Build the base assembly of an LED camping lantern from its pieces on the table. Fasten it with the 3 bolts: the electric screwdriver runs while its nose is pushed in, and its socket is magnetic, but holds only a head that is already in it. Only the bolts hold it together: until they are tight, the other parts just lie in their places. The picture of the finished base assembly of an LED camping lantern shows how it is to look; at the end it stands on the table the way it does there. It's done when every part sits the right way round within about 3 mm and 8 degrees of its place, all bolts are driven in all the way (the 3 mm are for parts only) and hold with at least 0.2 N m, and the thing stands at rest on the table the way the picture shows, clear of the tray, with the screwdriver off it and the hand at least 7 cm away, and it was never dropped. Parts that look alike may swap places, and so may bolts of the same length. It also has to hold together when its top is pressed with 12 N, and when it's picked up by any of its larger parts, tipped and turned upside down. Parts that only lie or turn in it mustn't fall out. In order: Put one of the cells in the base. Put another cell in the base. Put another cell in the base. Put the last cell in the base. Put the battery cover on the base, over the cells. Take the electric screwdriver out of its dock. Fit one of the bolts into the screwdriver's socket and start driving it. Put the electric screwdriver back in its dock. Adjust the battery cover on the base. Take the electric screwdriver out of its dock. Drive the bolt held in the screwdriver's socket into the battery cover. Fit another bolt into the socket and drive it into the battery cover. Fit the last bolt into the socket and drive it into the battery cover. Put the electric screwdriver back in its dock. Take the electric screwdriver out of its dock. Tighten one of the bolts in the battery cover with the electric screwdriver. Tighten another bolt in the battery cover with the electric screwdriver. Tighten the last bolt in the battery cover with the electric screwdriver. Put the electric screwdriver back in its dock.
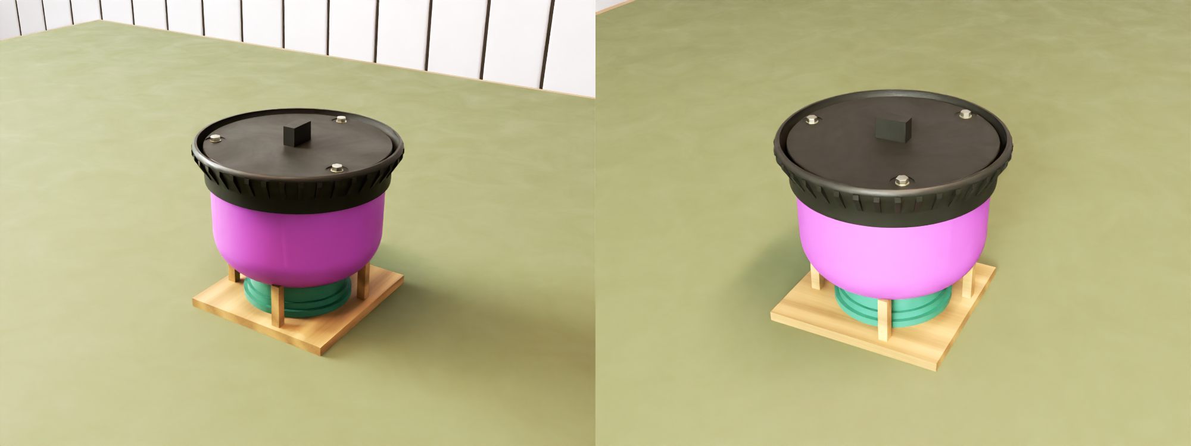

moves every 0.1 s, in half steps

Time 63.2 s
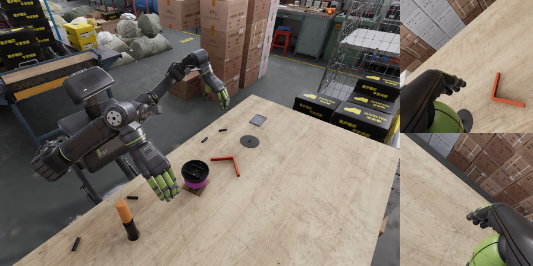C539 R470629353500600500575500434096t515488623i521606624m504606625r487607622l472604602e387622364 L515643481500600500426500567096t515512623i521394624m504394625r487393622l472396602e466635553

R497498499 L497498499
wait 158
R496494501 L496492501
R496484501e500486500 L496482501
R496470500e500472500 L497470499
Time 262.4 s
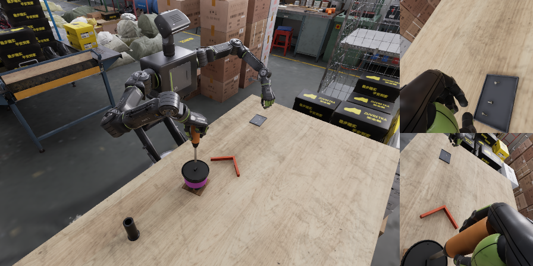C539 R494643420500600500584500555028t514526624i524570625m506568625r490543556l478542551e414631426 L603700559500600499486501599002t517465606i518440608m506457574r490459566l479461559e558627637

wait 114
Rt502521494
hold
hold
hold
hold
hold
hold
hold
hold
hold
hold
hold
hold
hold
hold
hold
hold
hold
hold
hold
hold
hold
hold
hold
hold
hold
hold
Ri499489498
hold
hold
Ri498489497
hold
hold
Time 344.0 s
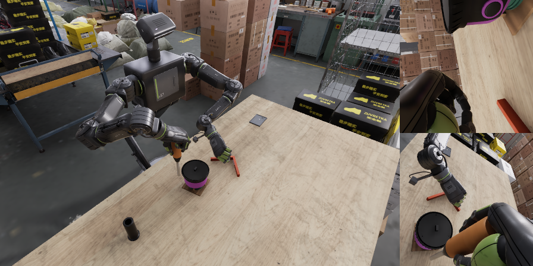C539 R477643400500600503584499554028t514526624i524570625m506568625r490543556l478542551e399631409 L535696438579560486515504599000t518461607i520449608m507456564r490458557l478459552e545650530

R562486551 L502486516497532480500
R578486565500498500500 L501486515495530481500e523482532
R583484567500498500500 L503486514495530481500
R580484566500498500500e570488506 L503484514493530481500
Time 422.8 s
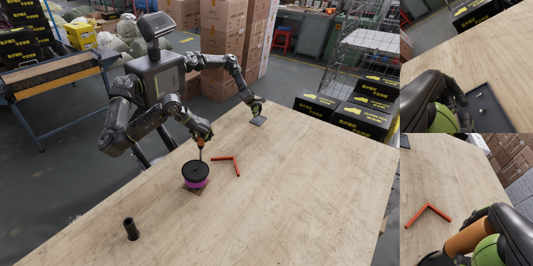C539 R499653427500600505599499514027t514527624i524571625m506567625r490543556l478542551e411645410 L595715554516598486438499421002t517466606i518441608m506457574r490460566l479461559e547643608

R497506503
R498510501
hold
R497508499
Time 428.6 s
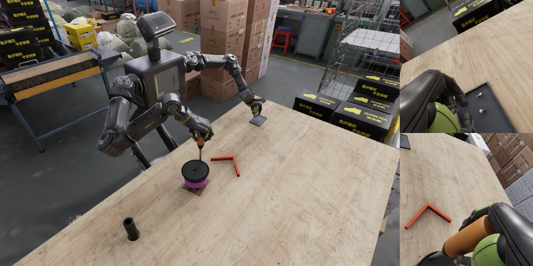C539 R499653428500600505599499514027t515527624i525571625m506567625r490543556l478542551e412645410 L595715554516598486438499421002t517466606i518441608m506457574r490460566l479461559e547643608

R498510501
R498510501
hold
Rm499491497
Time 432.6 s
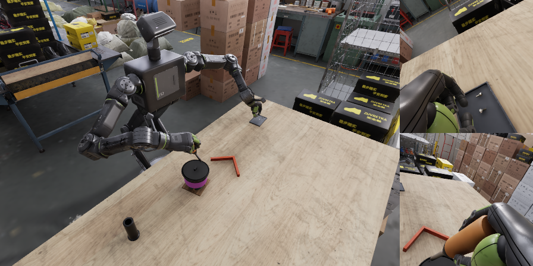C539 R488654415529589536594466508027t514527624i524570625m506567625r490543556l478542551e389653415 L595715554516598487438499421002t517466606i518441608m506457574r490460566l479461559e547643608

R510466505479500518500
R511464507474500522500
R514464508471502524500
R514466510472500523500
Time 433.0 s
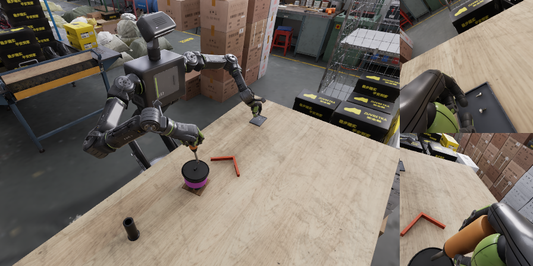C539 R490648416513597518598484513027t514527624i524570625m506567625r490543556l478542551e398646411 L595715554516598487438499421002t517466606i518441608m506457574r490460566l479461559e547643608

R514472508475500520500
R512480504478500517500
R505488502486500509500
Rt503520494
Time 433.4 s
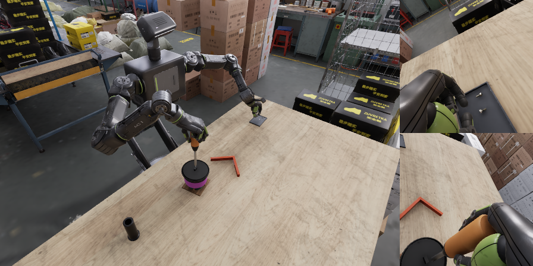C539 R493644416501600503599498514027t514527624i524570625m506567625r490543556l478542551e408640409 L595715554516598486438499421002t517466606i518441608m506457574r490460566l479461559e547643608

R496496501500500500500
hold
hold
hold
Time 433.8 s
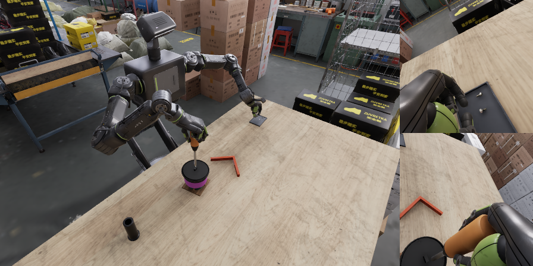C539 R493644416501600503599499514027t515527624i524570625m506566625r490543556l478542551e408640409 L595715554516598486438499421002t517466606i518441608m506457574r490460566l479461559e547643608

hold
hold
hold
hold
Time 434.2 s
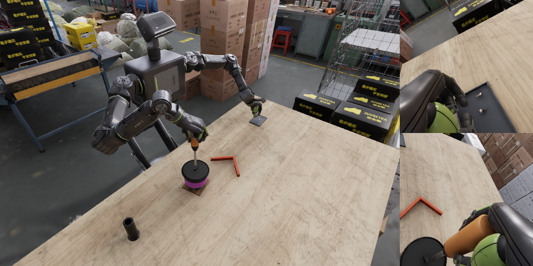C539 R493644416501600503599499514027t515527624i524570625m506566625r490543556l478542551e408640409 L595715554516598486438499421002t517466606i518441608m506457574r490460566l479461559e547643608

hold
hold
hold
hold
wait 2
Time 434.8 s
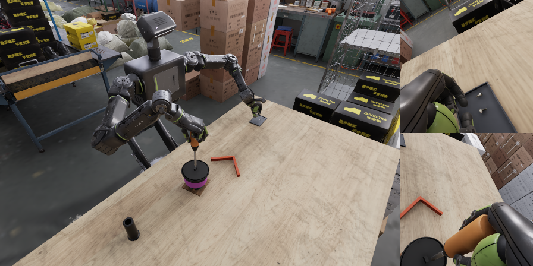C539 R493644416501600503599499514027t515527624i524570625m506566625r490543556l478542551e408640409 L595715554516598486438499421002t517466606i518441608m506457574r490460566l479461559e547643608

hold
hold
hold
hold
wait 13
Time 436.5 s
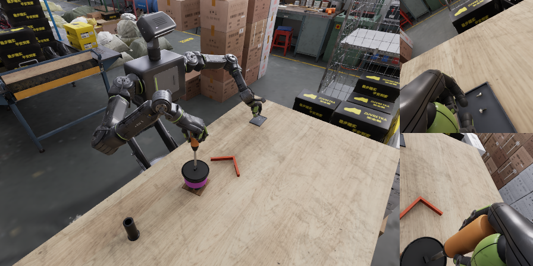C539 R493644416501600503599499514027t515527624i524570625m506566625r490543556l478542551e408640409 L595715554516598486438499421002t517466606i518441608m506457574r490460566l479461559e547643608

hold
hold
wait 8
Lt500495500i500505500
hold
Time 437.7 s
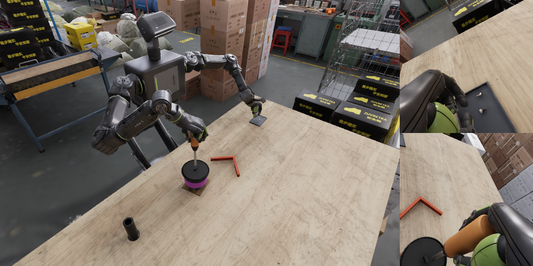C539 R493644416501600503599499514027t515527624i524570625m506566625r490543556l478542551e408640409 L595715554516598486438499421001t517465606i518442608m506457574r490460566l479461559e547643608

Li500505500
Li501505499
hold
Lt500498501i500503500
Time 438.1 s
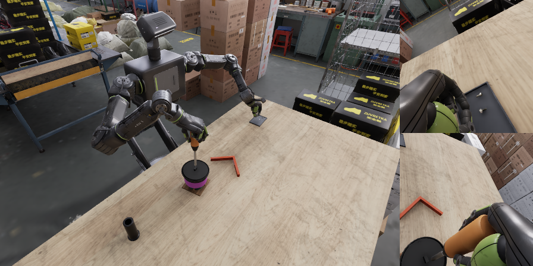C539 R493644416501600503599499514027t515527624i524570625m506566625r490543556l478542551e408640409 L595715554516598486438499421000t517461606i519448608m506457574r490460566l479461559e547643608

Lt500497500
Lt501498500i500501500
Lt501497497i501505497m500500499
Lt502492495i502509494m500500497r500500497l500499498
Lt502488492i503513491l501500497
Lt502487492m500500497r500500497l501500497
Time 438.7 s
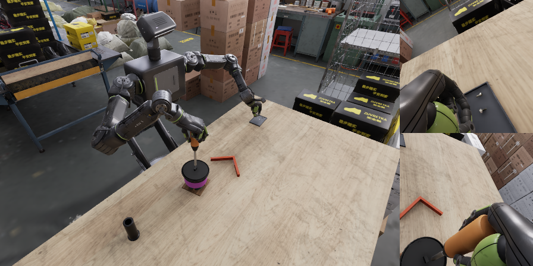C539 R493644416501600503599499514027t515527624i524570625m506566625r490543556l478542551e408640409 L595715554516598486438499421000t518459606i519450607m507457572r490460564l479461557e547643608

Lm500500497r500500497l501500498
Lm500500497r500500497l500500498
Lm500500497r500500497l500500498
L497492499501504502500m500500497r500499497l500500498
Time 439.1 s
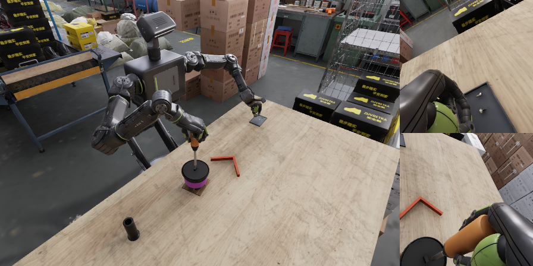C539 R493644416501600503599499514027t515527624i524570625m506566625r490543556l478542551e408640409 L595715554516598486438499421000t518459606i519450607m507457568r490460560l479461555e547643608

L496478495504514505500m500500497r500499497l500499498
L496462491507524508500m500500497l500499498
L493456488512530510500m500500497r500499498
L490456485512534510500m500499498l500499499
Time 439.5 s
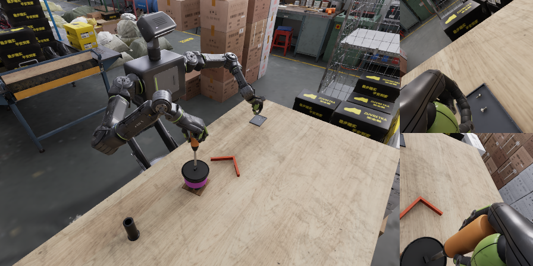C539 R493644416501600503599499514027t515527624i524570625m506566625r490543556l478542551e408640409 L594709552509599490427500432000t518459606i519450607m507457564r490459558l479460552e547640610

L487456482512534510500r500499499l500499499
L484454480514534508500m500499499r500499499l500499499
L483456478514534508500m500499499r500499499l500499499
L483460477514534508500r499499499
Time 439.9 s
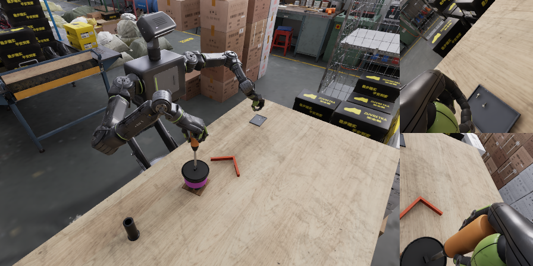C539 R493644416501600503599499514027t515527624i524570625m506566625r490543556l478542551e408640409 L591700548501600499412500453000t518459606i519450607m507455563r490458556l478458551e547638610

L479458474515534507500r499499499
L479458472515532505500
L478460470515532505500r500499500
L475466469517534504500
